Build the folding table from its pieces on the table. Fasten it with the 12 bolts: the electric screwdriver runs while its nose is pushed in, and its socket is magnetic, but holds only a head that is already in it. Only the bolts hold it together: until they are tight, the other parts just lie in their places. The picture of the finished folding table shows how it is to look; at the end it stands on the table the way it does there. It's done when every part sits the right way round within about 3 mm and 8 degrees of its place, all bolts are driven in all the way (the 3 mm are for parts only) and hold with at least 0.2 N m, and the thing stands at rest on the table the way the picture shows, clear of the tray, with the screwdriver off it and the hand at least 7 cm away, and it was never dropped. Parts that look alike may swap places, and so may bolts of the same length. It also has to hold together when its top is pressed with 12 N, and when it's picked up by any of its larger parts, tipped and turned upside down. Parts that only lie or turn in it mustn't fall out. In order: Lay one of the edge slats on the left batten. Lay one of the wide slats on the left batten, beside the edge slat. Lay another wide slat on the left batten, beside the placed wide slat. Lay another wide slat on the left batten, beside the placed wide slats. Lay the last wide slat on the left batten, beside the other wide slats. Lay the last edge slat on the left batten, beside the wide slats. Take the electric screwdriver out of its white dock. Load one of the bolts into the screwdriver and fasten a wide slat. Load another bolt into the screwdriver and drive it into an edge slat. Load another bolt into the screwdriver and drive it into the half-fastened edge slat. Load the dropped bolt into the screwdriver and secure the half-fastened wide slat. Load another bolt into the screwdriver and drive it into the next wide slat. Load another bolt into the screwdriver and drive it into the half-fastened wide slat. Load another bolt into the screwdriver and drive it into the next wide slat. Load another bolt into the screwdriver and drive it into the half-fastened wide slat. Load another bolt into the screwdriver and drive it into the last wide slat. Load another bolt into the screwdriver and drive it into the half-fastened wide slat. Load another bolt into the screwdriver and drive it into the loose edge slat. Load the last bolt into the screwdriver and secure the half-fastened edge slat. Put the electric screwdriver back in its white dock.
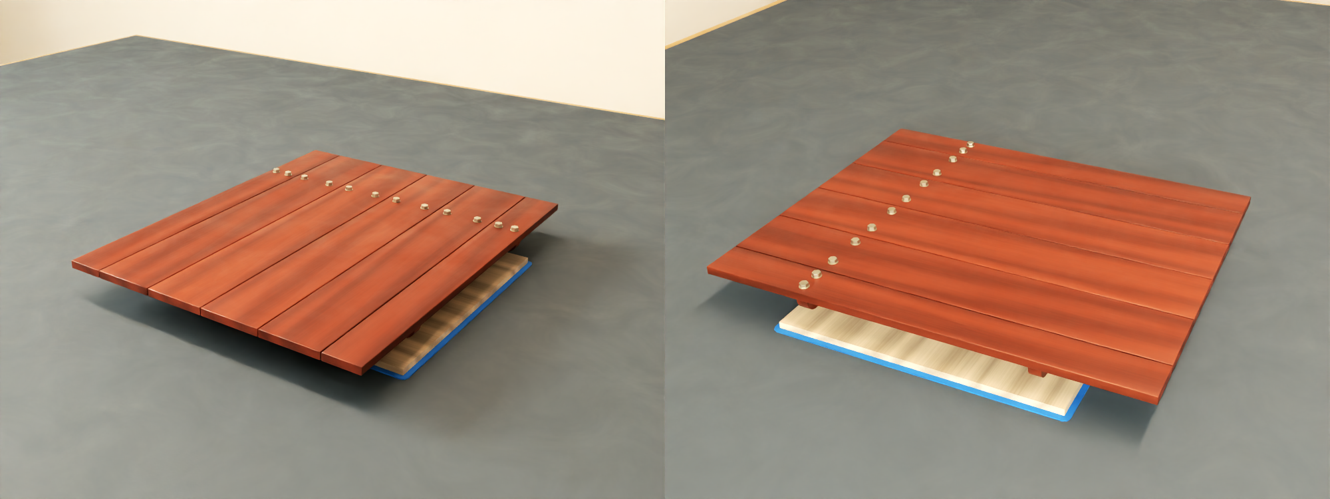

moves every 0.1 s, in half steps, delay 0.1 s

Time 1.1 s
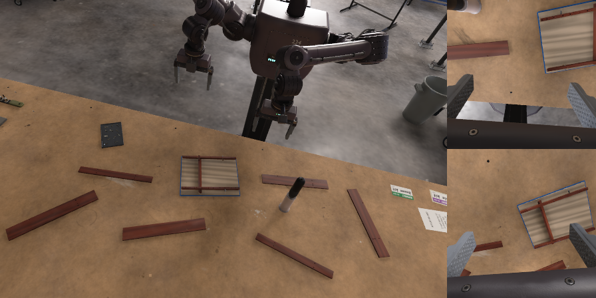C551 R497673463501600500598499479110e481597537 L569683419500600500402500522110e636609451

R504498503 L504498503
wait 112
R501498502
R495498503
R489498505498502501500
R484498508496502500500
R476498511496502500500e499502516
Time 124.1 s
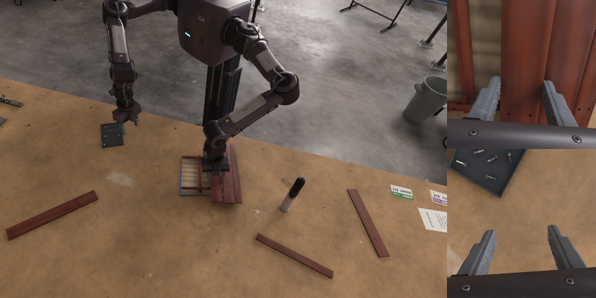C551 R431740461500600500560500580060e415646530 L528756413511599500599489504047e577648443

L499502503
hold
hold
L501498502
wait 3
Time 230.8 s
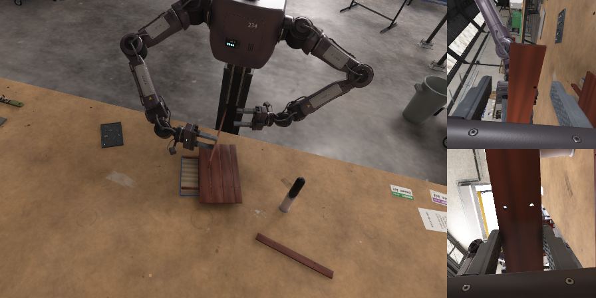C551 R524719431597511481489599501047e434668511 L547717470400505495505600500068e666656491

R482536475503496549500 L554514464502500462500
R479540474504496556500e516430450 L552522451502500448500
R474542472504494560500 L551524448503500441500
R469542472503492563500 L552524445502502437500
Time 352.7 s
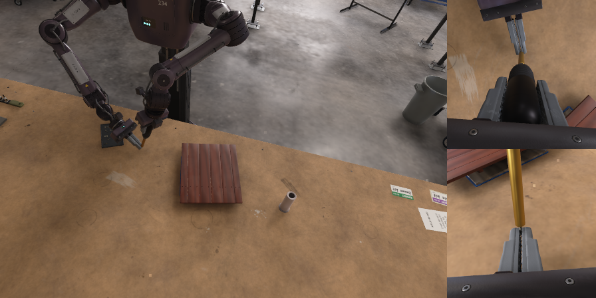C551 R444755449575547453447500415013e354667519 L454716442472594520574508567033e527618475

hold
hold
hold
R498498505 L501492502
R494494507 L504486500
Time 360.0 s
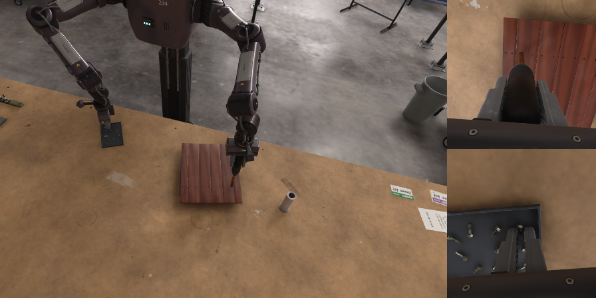C551 R397764484500600500471500596007e346657523 L544715404500600498400500495033e545629479

L501494506
L503498507
hold
L501500506
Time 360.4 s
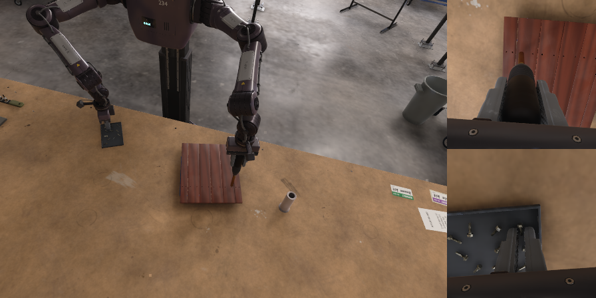C551 R397764484500600500471500596007e346657523 L545715405500600498400500495033e546629480

L500502504
L499502503
L497500504
hold
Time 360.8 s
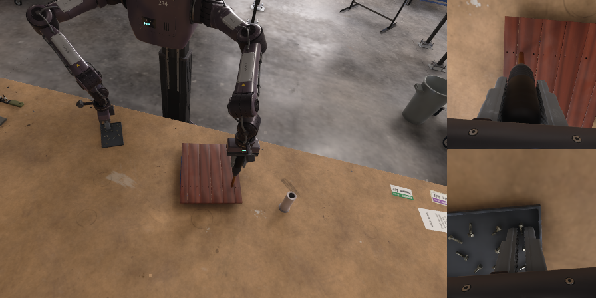C551 R397764483500600500471500596007e346657523 L545716405500600499400500495033e546629480

L498494505499500498500
hold
L500496504
hold
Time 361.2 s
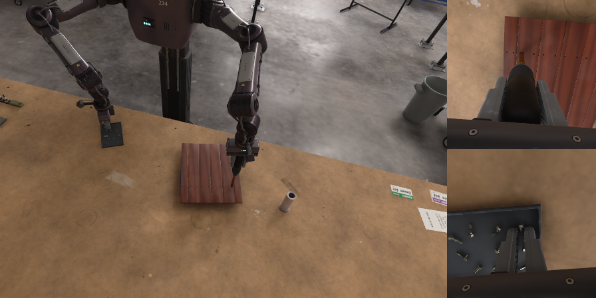C551 R397764483500600500471500596007e346657523 L545716405500600498400500495033e546629480

hold
R499500503500500500493
hold
L498500505
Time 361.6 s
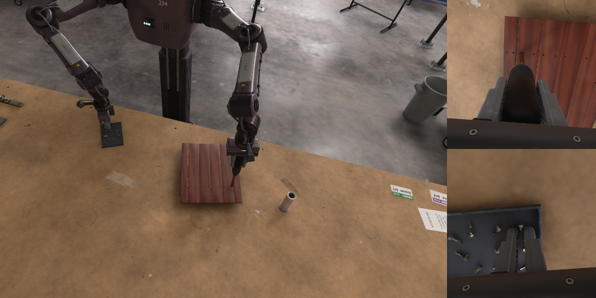C551 R397764483500600500471500596002e346657523 L545716405500600498400500495033e546629480

L500502504
L501504506
L500508504
L500512504
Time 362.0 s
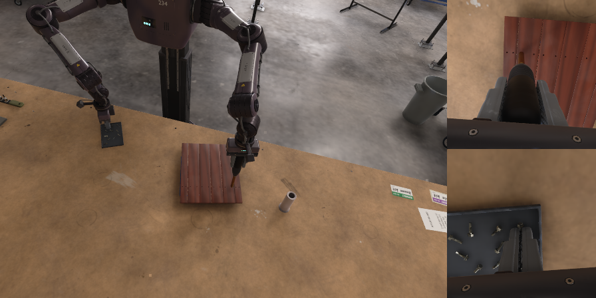C551 R397764484500600500471500596001e346657523 L545717405500600498400500495033e546630480

L500514504
L501514506
L501514506
hold
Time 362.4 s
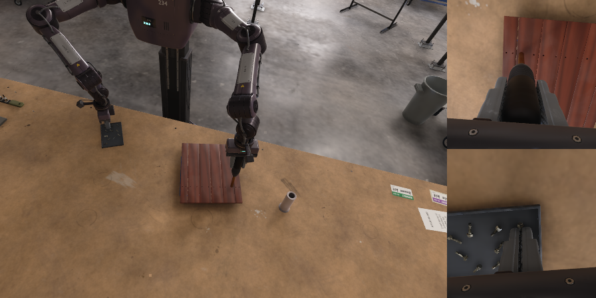C551 R397764484500600500471500596001e346657523 L544717405500600498400500495033e546630480

L503516505
hold
hold
hold
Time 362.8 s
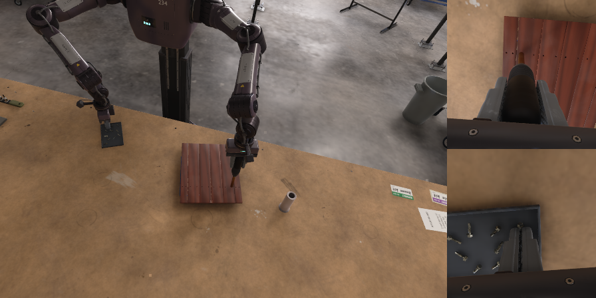C551 R397764484500600500471500596001e346657523 L544718405500600498400500495033e546630479

hold
hold
hold
hold
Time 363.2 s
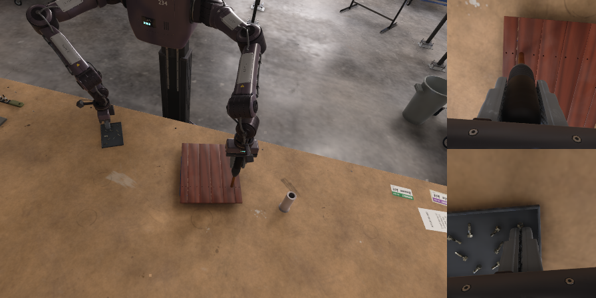C551 R397764484500600500471500596001e346657523 L544718405500600498400500495033e546631479

hold
hold
L501514506
hold
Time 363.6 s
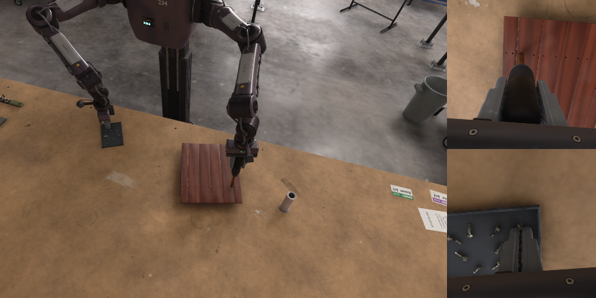C551 R397764484500600500471500596001e346657523 L544718405501600498400501495033e546631480

hold
hold
L502514504
hold
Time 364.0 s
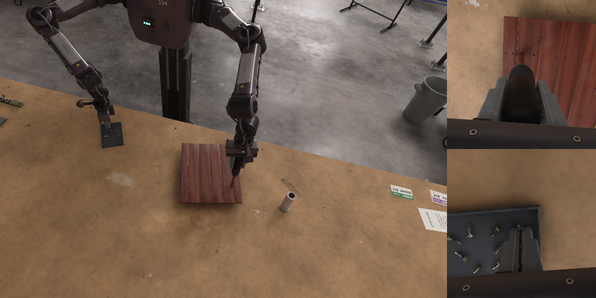C551 R397764484500600500471500596001e346657523 L544718405500600498400500495033e546631479

hold
hold
hold
L502514504
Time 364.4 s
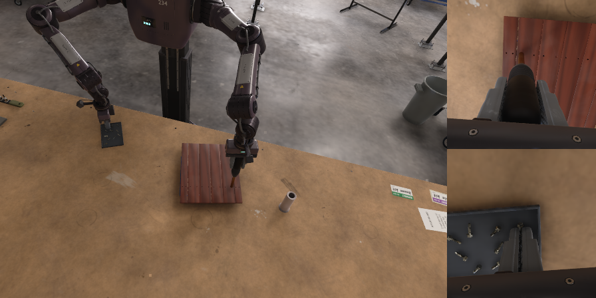C551 R397764484500600500471500596001e346657523 L544718405501600498400500495033e546631479

L503514505
hold
L503514505
hold
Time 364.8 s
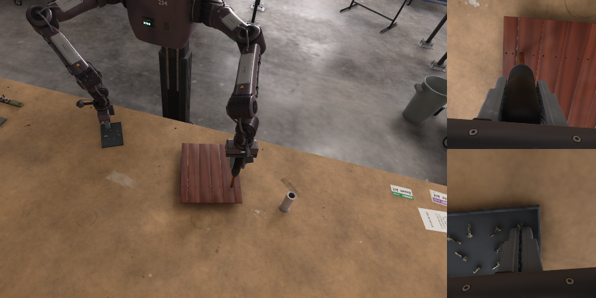C551 R397764484500600500471500596001e346657523 L544718405500600498400500495033e546631479

hold
hold
L503514505
hold
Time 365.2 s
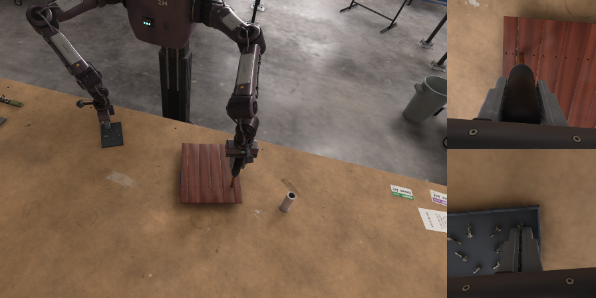C551 R397764484500600500471500596001e346657523 L544718405501600498400500495033e546631479

L501514506
hold
hold
hold
